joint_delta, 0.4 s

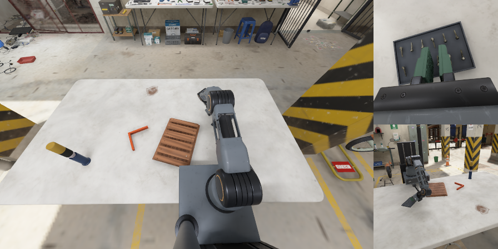R joints -3 71 63 -32 94 -27, 518 -77 40, -62 -57 -55, -68 74 0, 13. Torso joints 478. Base. Camera 10 165 733, 55 -2 -83, -3 -100 0

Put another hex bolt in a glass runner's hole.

R500503498500499500500 B500500500
